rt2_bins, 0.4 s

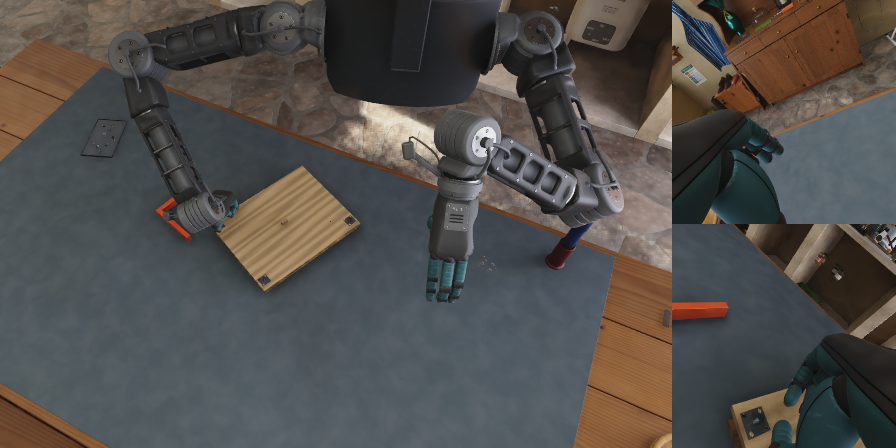R 247 -416 52, -1 1 -100, -100 5 1, 7, tips 17 31 106, 18 63 108, 6 44 74, -10 40 66. L 517 74 416, 0 0 -100, -100 0 0, 96, tips 15 12 123, 21 -106 124, 4 -106 125, -13 -107 122. Base. Camera 944 -42 1172, -54 -6 -84, -11 99 0

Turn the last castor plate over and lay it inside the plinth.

0 128 128 128 128 128 128 235 128 128 128 128 128 128 128 128 128 128 128 128 128 128 128 128 128 128 0 128 128 128 128 128 128 128 128 128 128 128 128 128 128 100
